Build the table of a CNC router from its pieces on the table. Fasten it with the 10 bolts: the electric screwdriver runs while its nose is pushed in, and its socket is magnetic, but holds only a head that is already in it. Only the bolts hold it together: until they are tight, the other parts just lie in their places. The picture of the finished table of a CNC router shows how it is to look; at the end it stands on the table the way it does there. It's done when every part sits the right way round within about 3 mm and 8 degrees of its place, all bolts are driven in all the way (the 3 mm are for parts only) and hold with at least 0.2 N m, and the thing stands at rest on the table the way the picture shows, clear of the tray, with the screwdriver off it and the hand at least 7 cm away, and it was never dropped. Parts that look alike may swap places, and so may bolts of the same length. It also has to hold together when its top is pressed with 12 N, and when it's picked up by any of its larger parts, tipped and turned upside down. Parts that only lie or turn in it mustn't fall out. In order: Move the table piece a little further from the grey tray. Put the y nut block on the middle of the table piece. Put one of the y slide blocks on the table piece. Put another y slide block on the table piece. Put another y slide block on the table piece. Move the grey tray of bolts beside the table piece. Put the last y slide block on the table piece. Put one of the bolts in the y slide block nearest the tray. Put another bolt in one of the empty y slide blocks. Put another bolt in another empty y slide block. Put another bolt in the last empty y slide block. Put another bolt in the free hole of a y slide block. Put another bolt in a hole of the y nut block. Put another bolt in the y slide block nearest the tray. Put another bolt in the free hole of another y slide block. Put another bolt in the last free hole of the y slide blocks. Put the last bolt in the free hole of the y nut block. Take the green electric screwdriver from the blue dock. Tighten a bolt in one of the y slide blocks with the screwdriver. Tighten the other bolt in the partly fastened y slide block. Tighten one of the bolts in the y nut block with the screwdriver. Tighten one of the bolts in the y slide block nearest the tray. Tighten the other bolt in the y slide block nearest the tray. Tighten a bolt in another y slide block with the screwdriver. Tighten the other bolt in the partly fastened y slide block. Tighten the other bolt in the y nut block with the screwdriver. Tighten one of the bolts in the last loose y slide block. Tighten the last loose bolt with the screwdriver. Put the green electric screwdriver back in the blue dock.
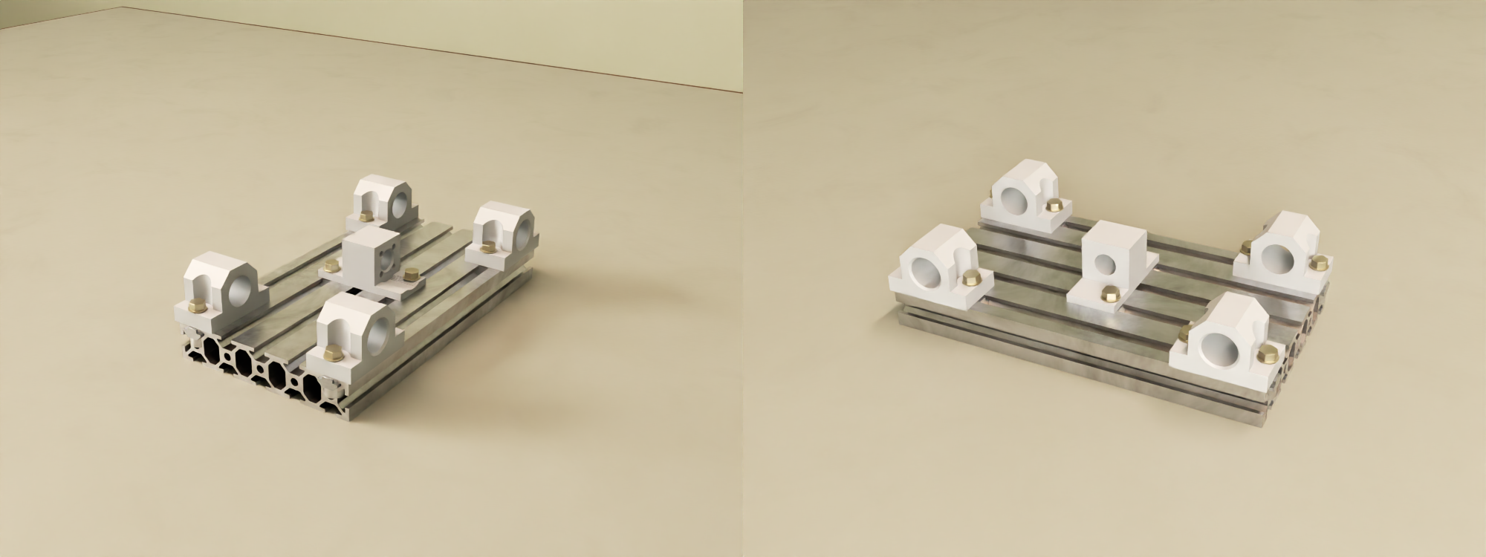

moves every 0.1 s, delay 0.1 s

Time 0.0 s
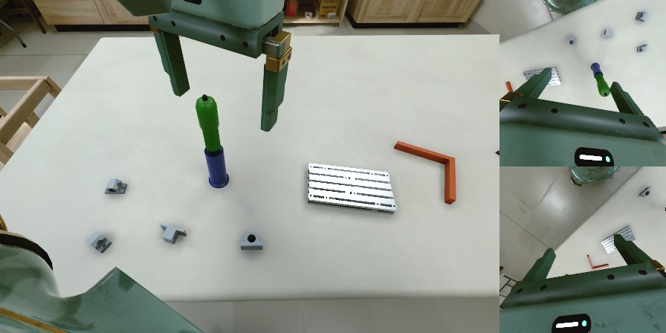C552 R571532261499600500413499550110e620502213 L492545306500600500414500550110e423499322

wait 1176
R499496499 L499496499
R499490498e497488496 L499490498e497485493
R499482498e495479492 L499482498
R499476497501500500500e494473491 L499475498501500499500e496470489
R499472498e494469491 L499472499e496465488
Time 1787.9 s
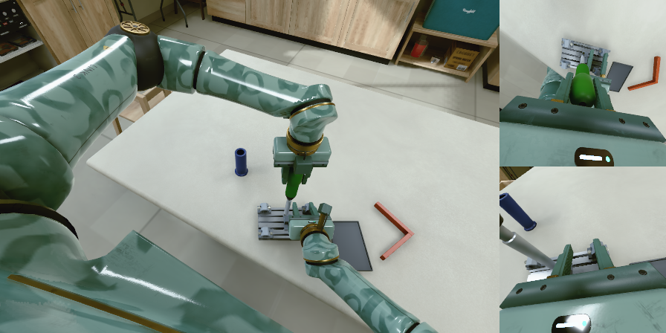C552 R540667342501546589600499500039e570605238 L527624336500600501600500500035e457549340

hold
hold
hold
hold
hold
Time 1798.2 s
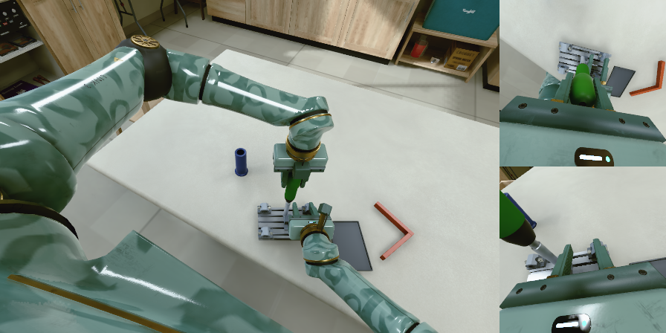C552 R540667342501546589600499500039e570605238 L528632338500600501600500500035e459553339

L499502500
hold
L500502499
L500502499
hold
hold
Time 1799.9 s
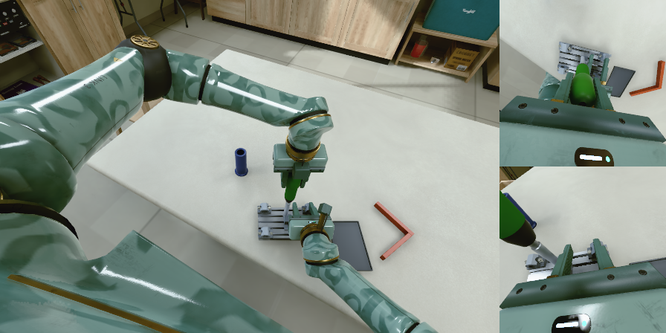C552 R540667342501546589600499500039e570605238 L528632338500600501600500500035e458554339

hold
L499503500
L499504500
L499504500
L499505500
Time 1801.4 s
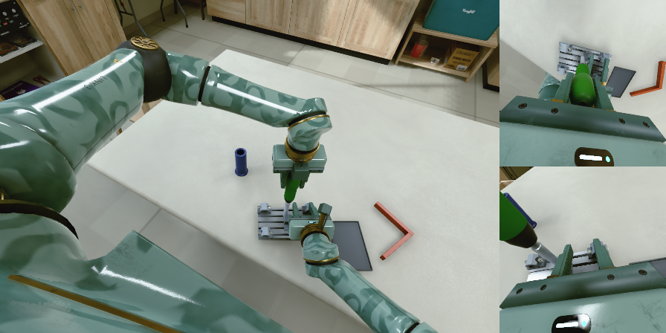C552 R540667342501546589600499500039e570605238 L527633338500600501600500500035e458554339

hold
hold
hold
hold
hold
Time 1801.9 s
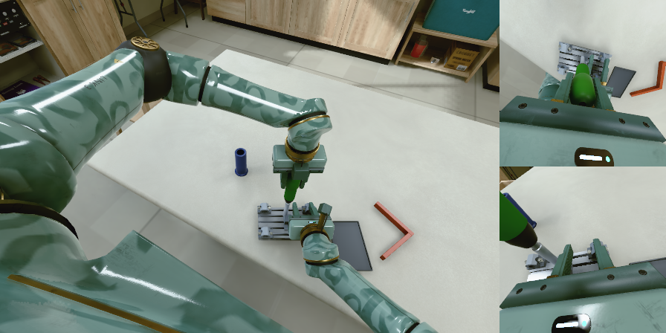C552 R540667342501546589600499500039e570605238 L527633338500600501600500500035e458554339

hold
L499503500
L500504500
hold
hold
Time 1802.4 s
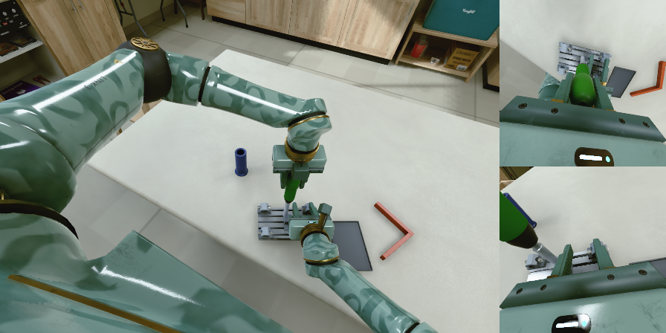C552 R540667342501546589600499500039e570605238 L527633338500600501600500500035e458554339

hold
hold
L499503500
L499504500
hold
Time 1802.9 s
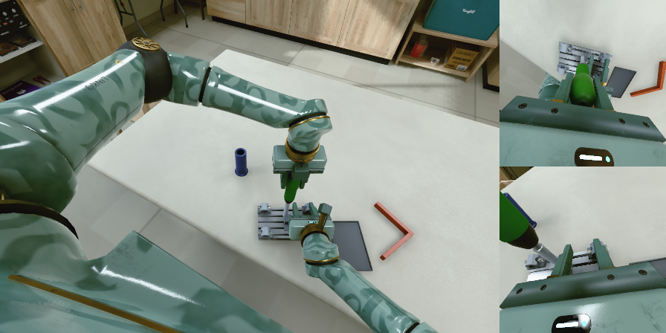C552 R540667342501546589600499500039e570605238 L528633338500600501600500500035e459554339

hold
hold
hold
hold
hold
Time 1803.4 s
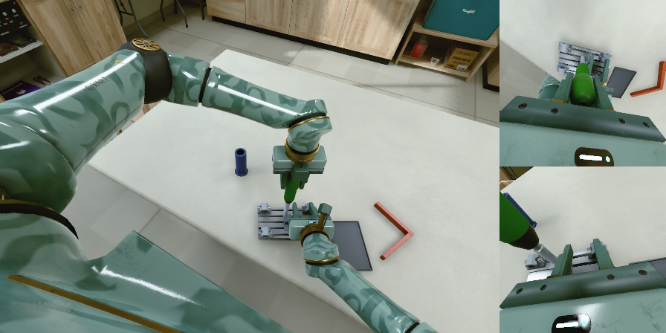C552 R540667342501546589600499500039e570605238 L527633338500600501600500500035e458555339

L500504500
hold
hold
hold
hold
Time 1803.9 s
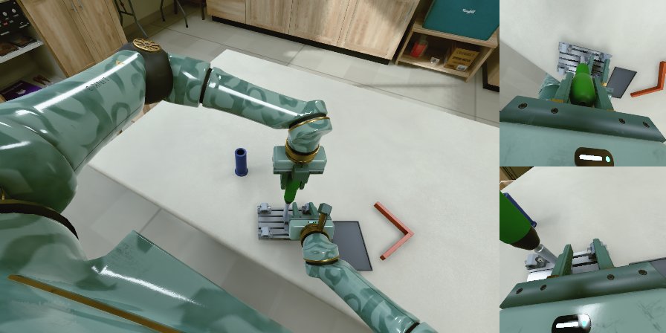C552 R540667342501546589600499500039e570605238 L528634338500600501600500500035e459555339

L499503501
hold
L499504500
hold
hold
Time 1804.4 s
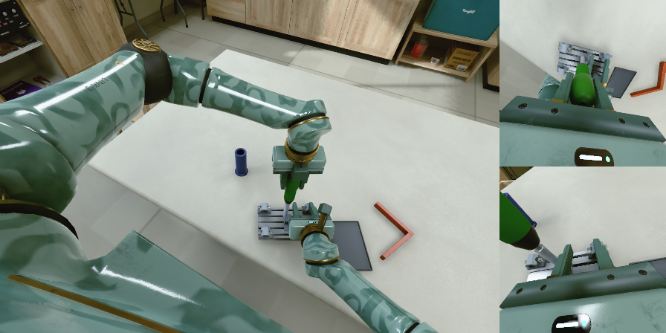C552 R540667342501546589600499500039e570605238 L527634338500600501600500500035e458555339

hold
hold
hold
hold
hold
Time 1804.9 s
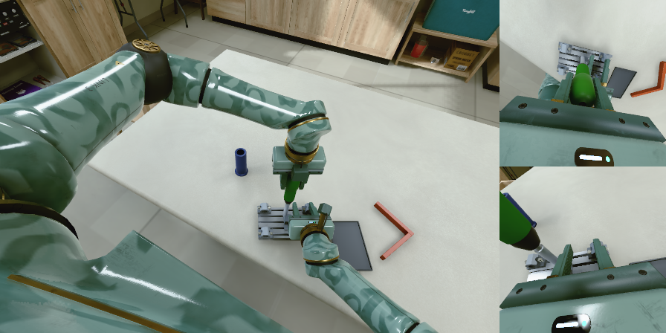C552 R540667342501546589600499500039e570605238 L527634338500600501600500500035e458555339

hold
hold
L500504500
hold
hold
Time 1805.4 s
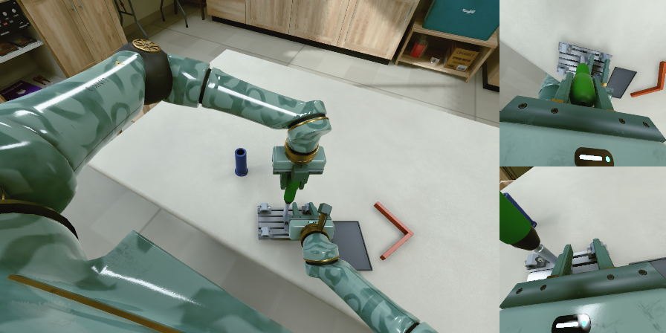C552 R540667342501546589600499500039e570605238 L528634338500600501600500500035e459555339

hold
hold
hold
hold
hold
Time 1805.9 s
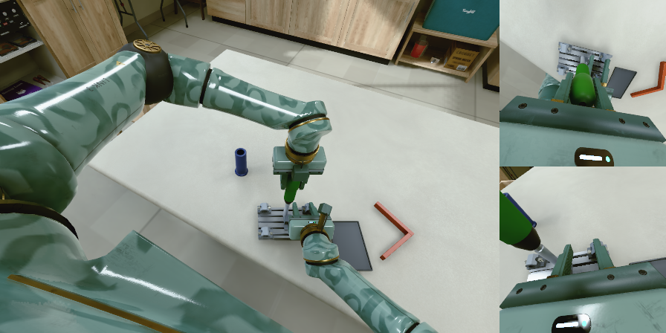C552 R540667342501546589600499500039e570605238 L528634338500600501600500500035e459555339

hold
hold
hold
hold
hold
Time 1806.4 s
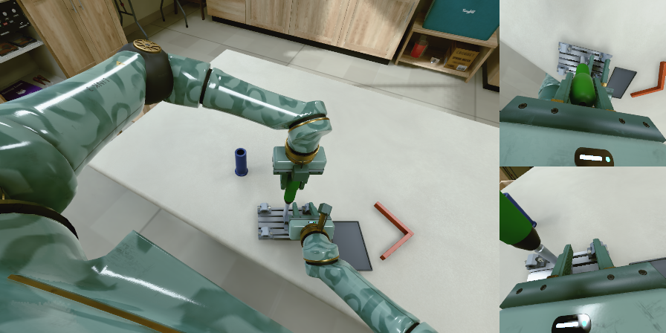C552 R540667342501546589600499500039e570605238 L528634338500600501600500500035e459555339

hold
Le495516497
hold
hold
hold
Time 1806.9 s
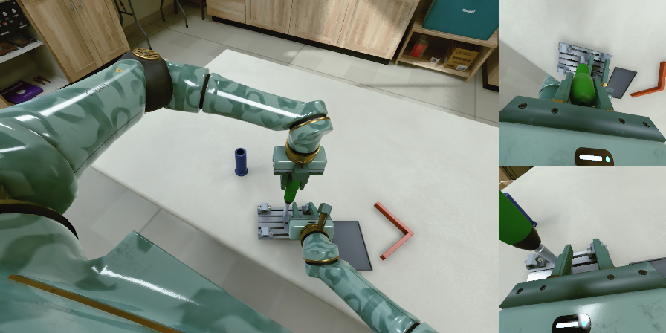C552 R540667342501546589600499500039e570605238 L528634338500600501600500500035e458558338

hold
hold
hold
hold
hold
hold
